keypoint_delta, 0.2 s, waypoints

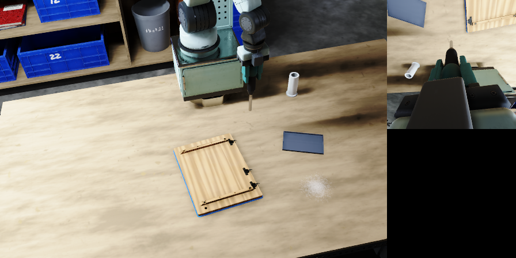R 144 905 1132, 0 100 1, -95 0 -30, 35. Camera 1173, -5 71 70, 100 6 0

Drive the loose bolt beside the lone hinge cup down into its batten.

R467514479492500481507500513
